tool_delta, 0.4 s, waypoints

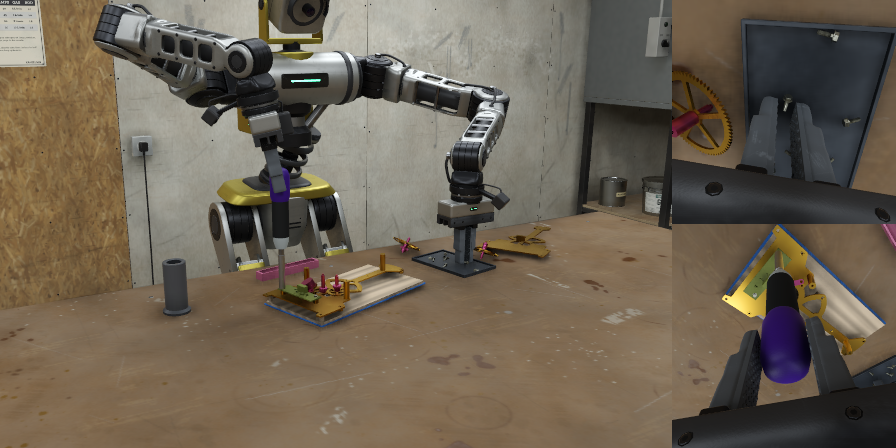R -99 231 1156, 20 98 1, -14 2 99, 34. L 263 434 1379, 0 100 0, -88 0 -47, 12. Base. Camera 450, 0 25 97, 100 1 0

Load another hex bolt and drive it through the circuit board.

R501499502499500500490 L500501482500500500500 B500500500
